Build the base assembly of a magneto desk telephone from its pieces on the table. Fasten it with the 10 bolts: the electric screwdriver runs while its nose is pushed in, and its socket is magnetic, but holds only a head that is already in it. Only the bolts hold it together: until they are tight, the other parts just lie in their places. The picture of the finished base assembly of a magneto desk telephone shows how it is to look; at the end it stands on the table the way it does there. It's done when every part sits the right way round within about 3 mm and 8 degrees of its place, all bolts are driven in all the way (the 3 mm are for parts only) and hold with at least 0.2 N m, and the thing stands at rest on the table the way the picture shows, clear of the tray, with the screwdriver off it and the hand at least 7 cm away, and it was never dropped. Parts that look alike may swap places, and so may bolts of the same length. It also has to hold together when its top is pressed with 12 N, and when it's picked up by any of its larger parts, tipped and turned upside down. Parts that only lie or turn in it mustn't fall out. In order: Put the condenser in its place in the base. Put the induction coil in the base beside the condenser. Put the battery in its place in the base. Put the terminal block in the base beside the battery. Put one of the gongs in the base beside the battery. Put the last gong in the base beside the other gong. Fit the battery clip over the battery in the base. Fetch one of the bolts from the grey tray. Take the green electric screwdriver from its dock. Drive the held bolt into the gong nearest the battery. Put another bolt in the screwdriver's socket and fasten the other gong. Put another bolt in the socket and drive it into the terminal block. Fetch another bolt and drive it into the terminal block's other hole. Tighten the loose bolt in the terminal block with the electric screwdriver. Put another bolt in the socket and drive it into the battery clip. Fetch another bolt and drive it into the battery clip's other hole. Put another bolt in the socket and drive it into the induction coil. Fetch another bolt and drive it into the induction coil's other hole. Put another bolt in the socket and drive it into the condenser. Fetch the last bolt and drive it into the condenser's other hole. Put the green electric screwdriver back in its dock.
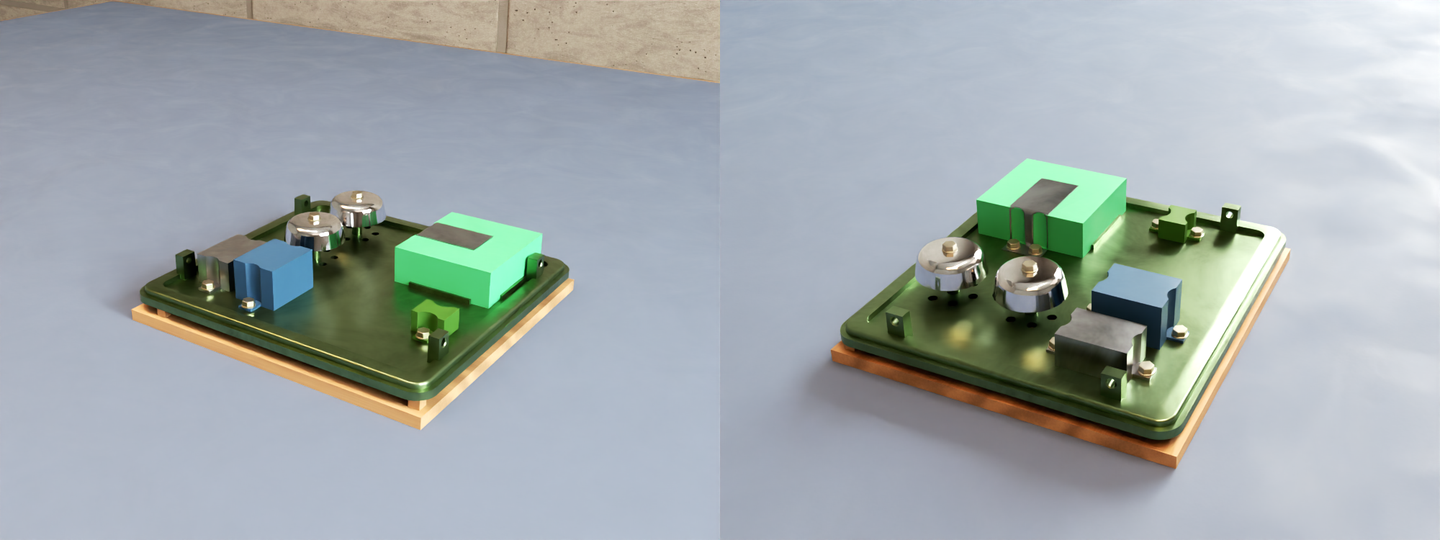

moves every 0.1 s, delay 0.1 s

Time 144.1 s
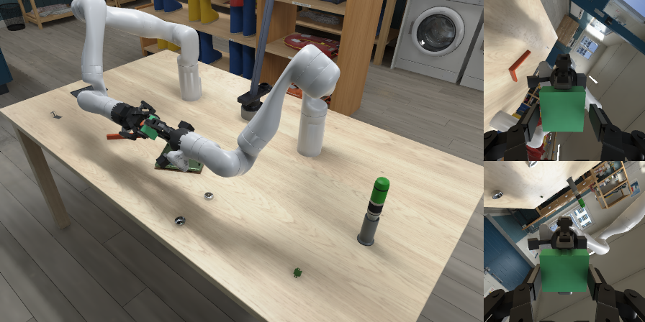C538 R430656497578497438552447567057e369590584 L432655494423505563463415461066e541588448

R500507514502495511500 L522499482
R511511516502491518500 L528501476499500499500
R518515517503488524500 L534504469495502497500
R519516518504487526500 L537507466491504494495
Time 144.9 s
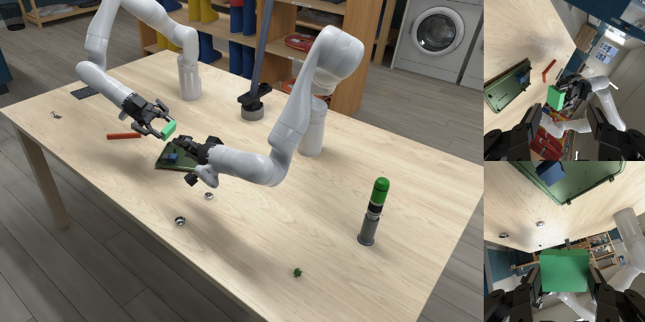C538 R439667512579550464554473580057e390567585 L458660471428527564450416480061e554578451

R519517520504486528500 L538514463485506489500
R517516519504487528500 L537514463485506489500
R517516519504487528500 L538513463485505488500
R516514518504487527500 L538513463485505488495
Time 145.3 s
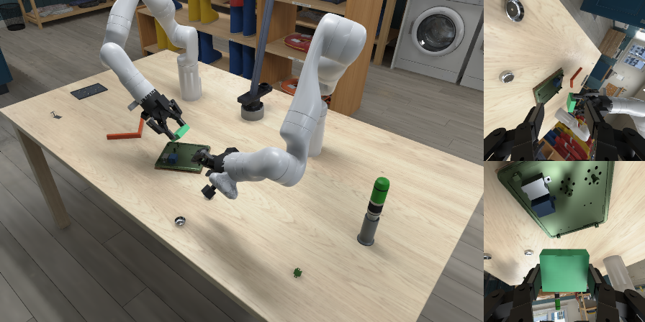C538 R447675520557580481545489589057e412555586 L474665456439551561437423502055e555572455

R515514517504488526500 L538512463484506489500
R514513516503489524500 L538514464485506489500
R514512514503489523500 L538513464485505488500
R513514513503489521500 L538513464485505488494
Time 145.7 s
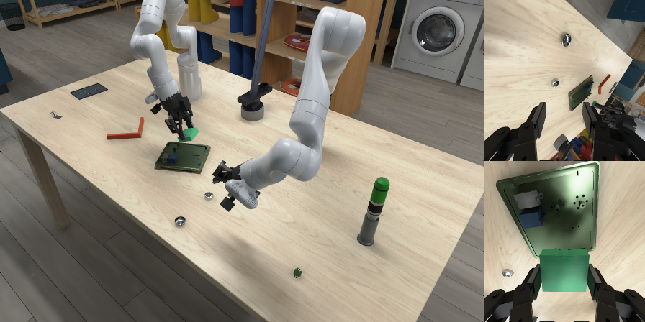C538 R453681527528596493531498595057e435549588 L490671440453572551426436522050e555569458

R512520512503490520500 L537512463484506489500
R510526511502492517500 L537513463484506488500
R507529508502495511500 L537513462484505488500
R502526504501498506500 L537512462485505489494
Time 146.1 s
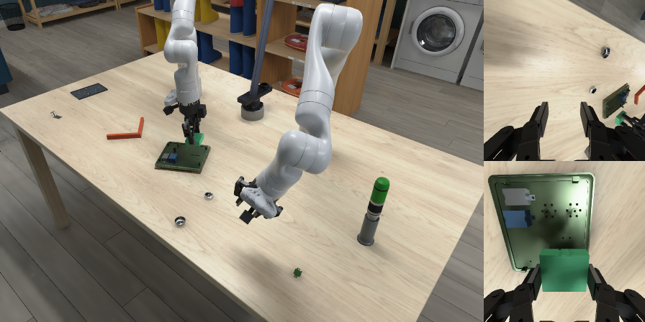C538 R458690532503600499518501598057e455551586 L506676425469588537420455540044e553567460

R500520501 L538512462485505489500
R501512501 L537512463484505488495
R501505500 L536513463484505488500
R500501500 L536513464485505489500
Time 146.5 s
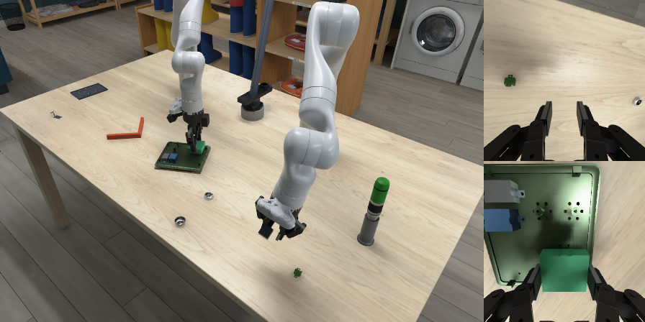C538 R458698533499600499518501598057e460556581 L522681409486597518418478553034e552566461

L532518468487505490500
L525523475489504492500
L515527485493503495500
L508526493496501497500
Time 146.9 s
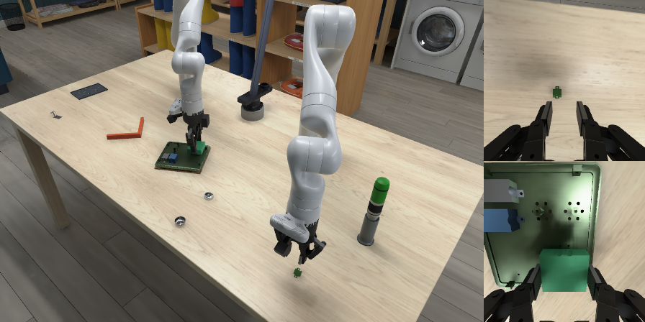C538 R458698532499600499518501598057e460556581 L534689397498600503420497560034e550567461

L501520498
L499514500
hold
hold
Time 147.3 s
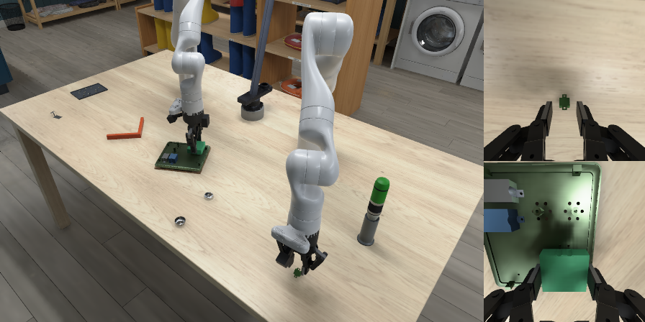C538 R458698533499600499518501598057e460556581 L536696396500600500420500560034e549570458

hold
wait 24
L500501500
L500504500
R500499500 L499509500
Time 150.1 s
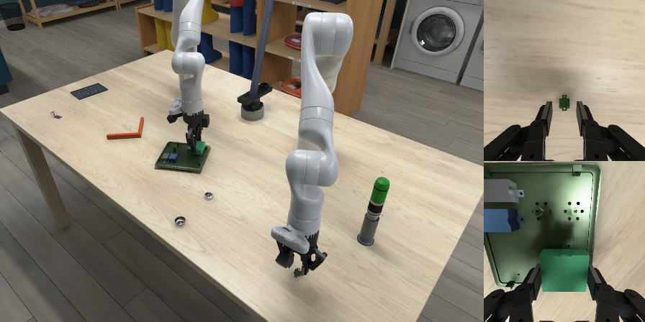C538 R458698532499600499518501598057e460556581 L535697396500600500420500560034e549570458

R500500500 L499511500
R500501500 L500509500
R500501500 L500507500
R500501500 L500506500
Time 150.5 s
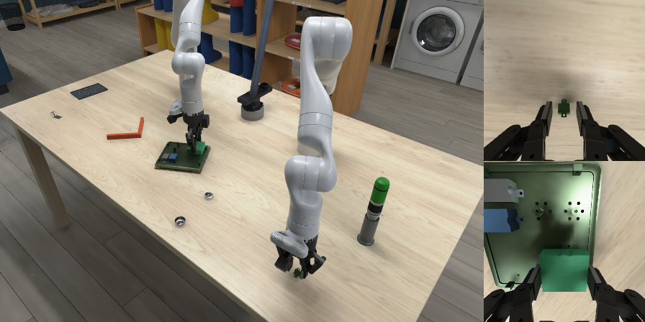C538 R458699532499600499518501598057e460557581 L535700396500600500420500560034e548572457

R500501500 L500505500
L500503500
R501500500 L500502500
R502500500 L500502500500500500466
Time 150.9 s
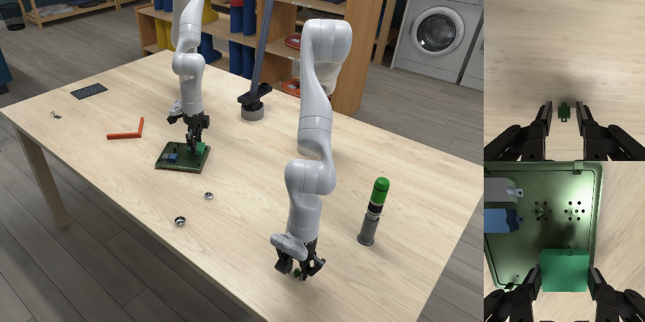C538 R458699532499600499518501598057e460557581 L535702396500600500420500560034e548573456

R503501500
hold
hold
hold
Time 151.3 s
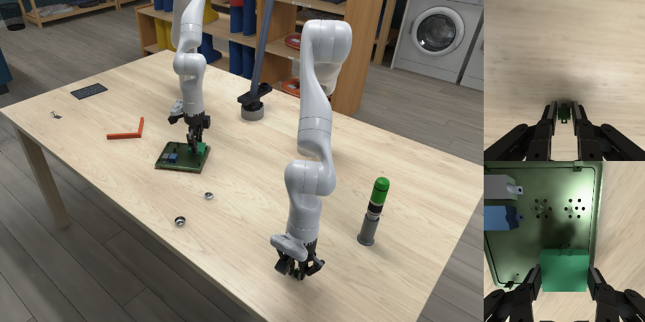C538 R459699532499600499518501598057e461557581 L535703396500600500420500560022e548573456

hold
hold
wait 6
Re504502499
hold
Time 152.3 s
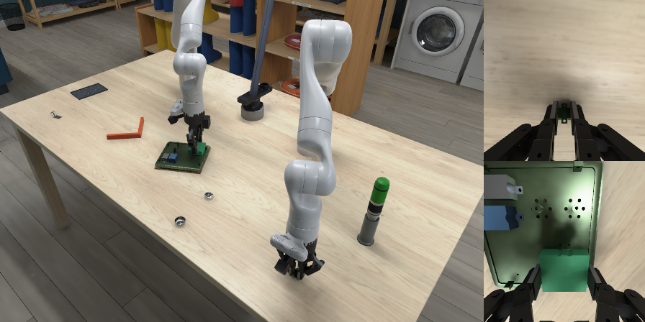C538 R459699532499600499518502598057e461557581 L535703396500600500420500560016e548573456

hold
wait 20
R500500500
R500498500
hold
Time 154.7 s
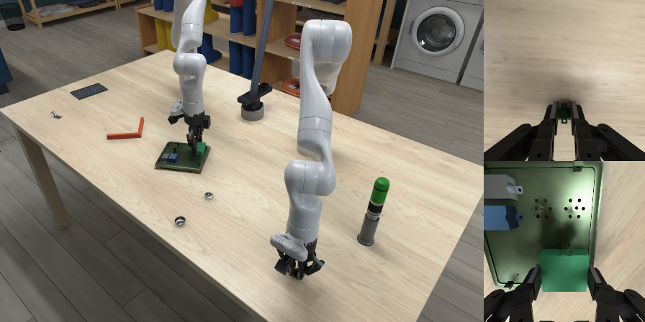C538 R459699532499600499518501598057e462557581 L535703396500600500420500560016e548573456

hold
R500498500
R500499500
R500500500
R500501500
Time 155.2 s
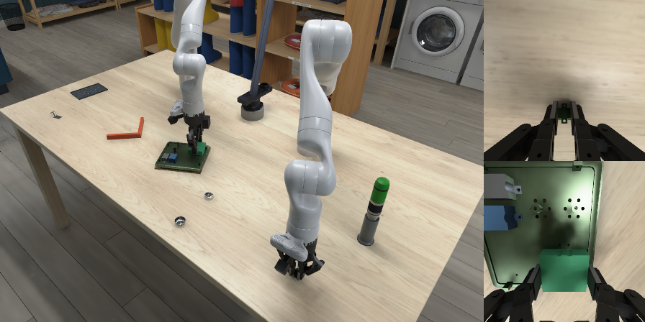C538 R459699532499600499518501598057e461557581 L535703396500600500420500560016e548573456

hold
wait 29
R500500500500500500514
R500500500500500500508
hold
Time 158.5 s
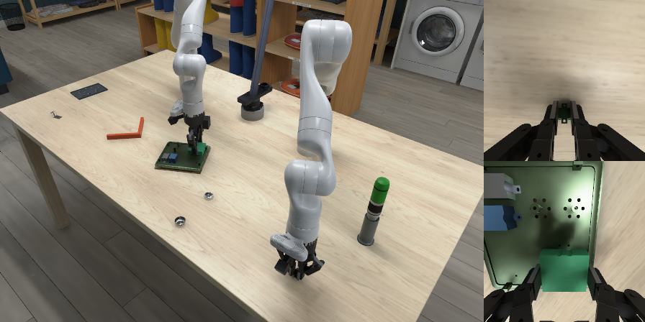C538 R459700532499600500518501598057e462558580 L535703396500600500420500560016e548573456

hold
R500498500 L500499500
R500494500 L500492500
R500489499 L498483501501500500500
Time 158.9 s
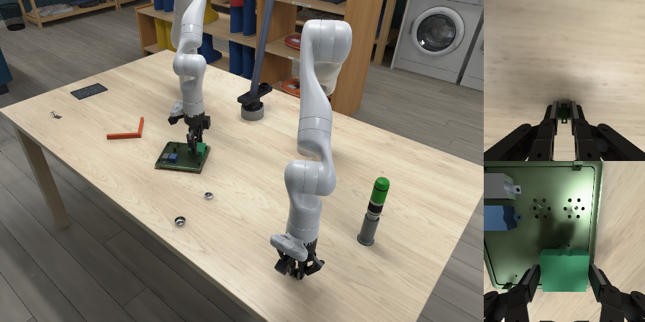C538 R459699533499600500518501598066e462558580 L535703396500600500420500560016e548573456

R499483498499499500500 L493473506503498500500
R498478497499498499500 L486471514507495500500
R495475495497496498500 L477475523511492499500
R492474493496495498495 L470482530515489499500
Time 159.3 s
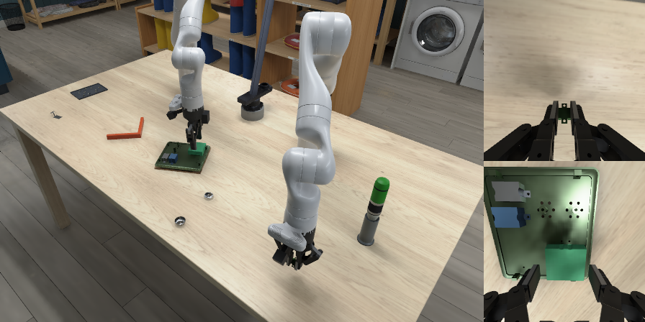C538 R458693532500600498516502599066e460554585 L532693399500600505418497557016e547569459

R488473491495493496500 L464487536517488499500
R485474488493491495500 L464488537518487499500
R483477487492491495505 L463489538519486499500
R485480488493491495490 L462489538519486499500
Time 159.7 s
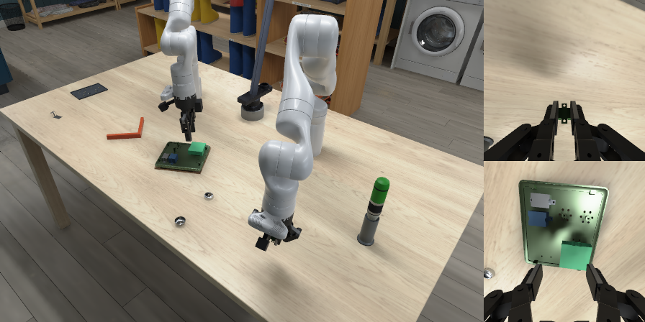C538 R453682528505599491506509599061e452548591 L519686412498597526410488541016e540572459

R485482488493491496494 L462489538519487499500
R485482487493491496500 L462489538519487499500
R487483488493491495500 L463489538519486499500
R485483488493492495495 L461489538519486499500
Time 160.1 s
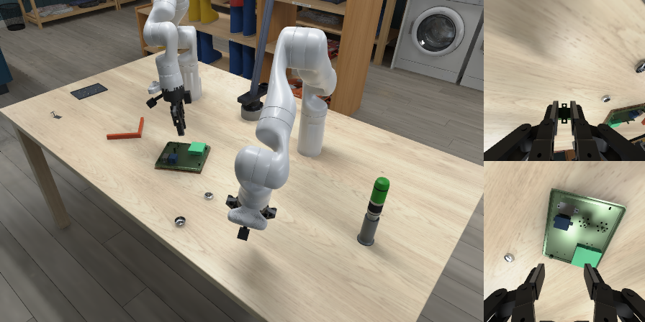C538 R447674523513597482494519598054e441544596 L503681428493587549403482518016e534578456

R486484489494492495500 L461489537519487499500
R486484489494492496500 L462488536518487500500
R486484489493492496504 L462488536518486500500
R487483488493491495490 L461487536518486500500
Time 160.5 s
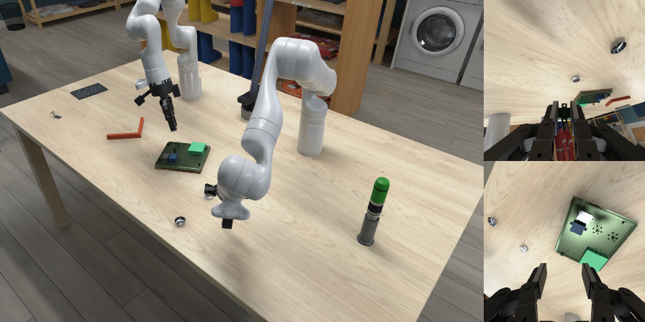C538 R441667518522594475483529594049e432543599 L487676443483572567402482494016e530584454

R486482488493491495494 L461487536519486499500
R485482488493491495500 L462487536519486499500
R484481487493491495500 L462487537518486500500
R483481487493490494492 L461487537518486500500
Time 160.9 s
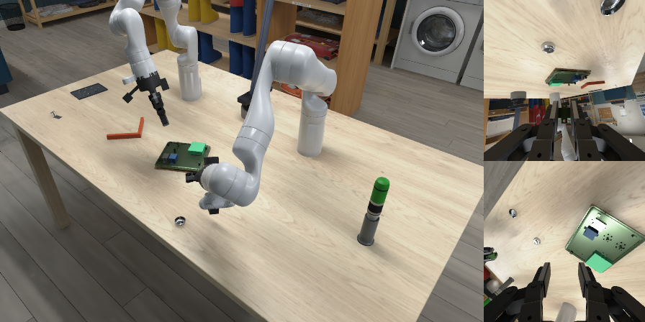C538 R435659513531590469473540588043e423543601 L471670458469553579405488471016e528586454

R484480487492489494500 L461487536518486499500
R482480486491489494487 L461488535518486499500
R484481485491489494500 L462488534517486499500
R485484485492490494500 L463488534517486499500
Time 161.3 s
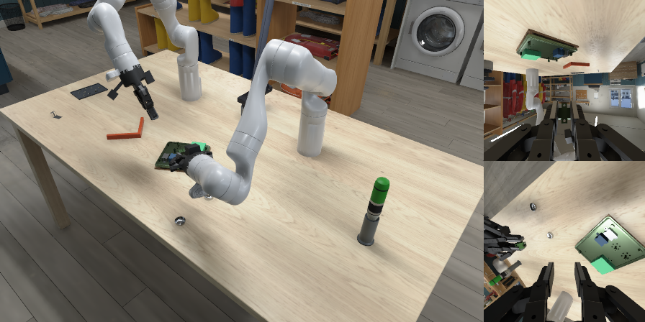C538 R428651507543583465464552578030e413546601 L455665474454533583413500451016e526586455

R491490486494492495500 L466488532516487500500
R496497487495494496500 L470490528514488500500
R502504489497496497500 L475492522512490499500
R505507491498498498500 L480494518509492499500
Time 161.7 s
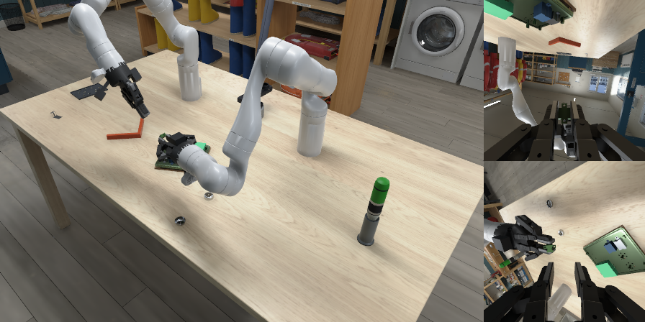C538 R424646501553576463459561567029e404551598 L440660487440514579423513438016e524585456

R506507494499499499500 L486497513506494499500
R505506497 L491498509504496500500
L496499504502498500500
L499500501
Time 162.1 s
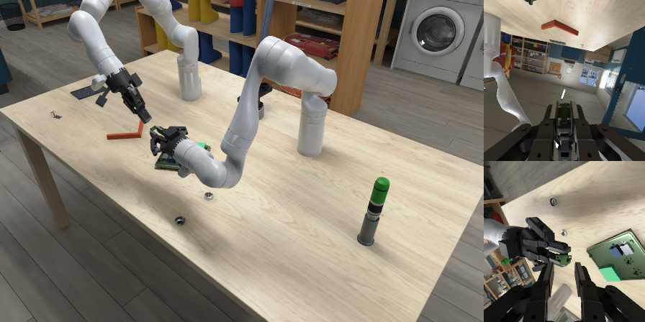C538 R426649499555575463458563565029e402553595 L434658493433507574428521434016e522586456

hold
hold
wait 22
R500501499
R502504498
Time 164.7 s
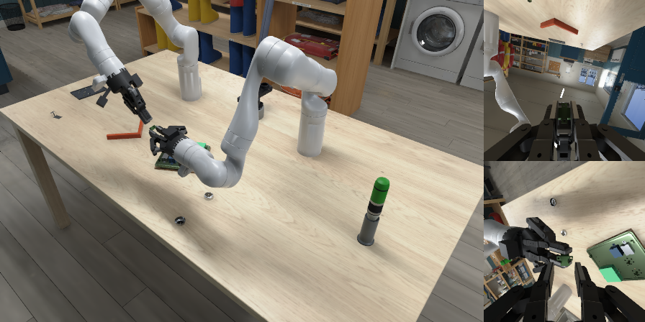C538 R426649499555575463458563565029e402553595 L433658493433507574429521433016e522586456

R505508496
R506508497
R505507497
R503505498
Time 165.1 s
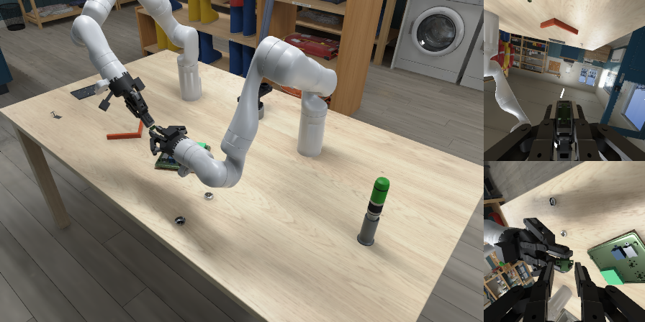C538 R428651497555575463458563565029e402554593 L433658493433507574429521433016e522586456

R503504498
R502502499
R501501500500500500471
hold
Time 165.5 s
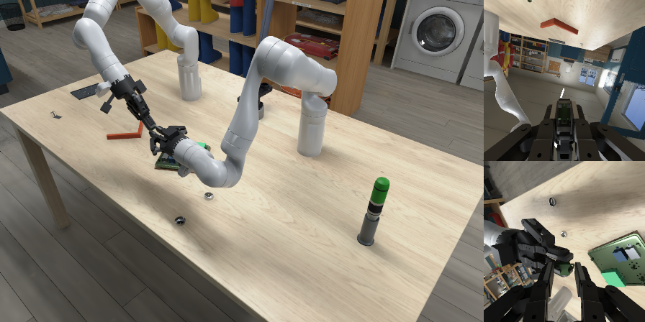C538 R429653497555575463458563565029e402555592 L433658493433507574429521433016e522586456

hold
hold
hold
hold
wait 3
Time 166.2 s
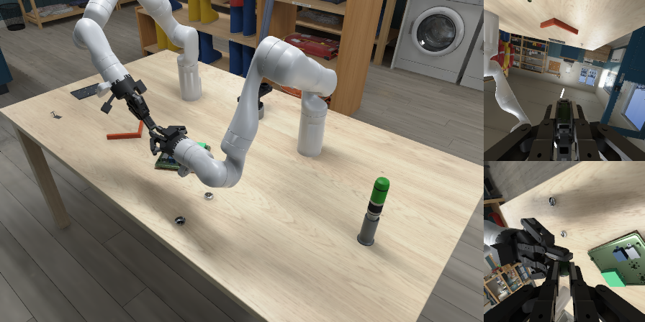C538 R429653497555575463458563565013e402555592 L433658493433507574429521433016e522586456

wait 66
L500500500500500500514
hold
hold
hold
hold
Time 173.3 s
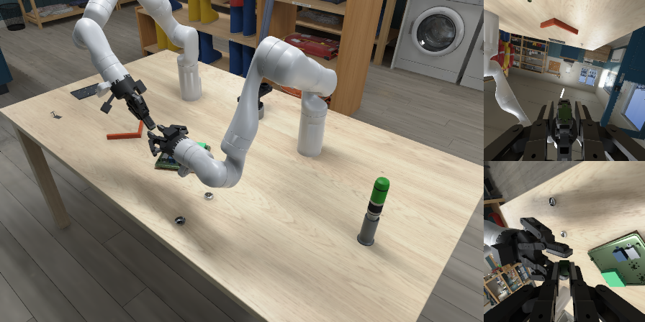C538 R429653497555575463458563565013e402555592 L433658493433507574429521433030e522586456

L503499496
L508498491
L516498481
L522499475499500499500
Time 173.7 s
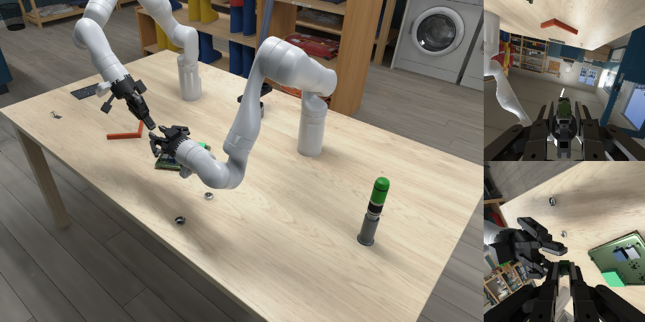C538 R429653497555575463458563565013e402555592 L436657491433507574429521433030e523586456

L523506469493500494500
L519513468486502488505
R499499502501501501500 L513519469480502483500
R499497506503503502500 L510523472477502481500
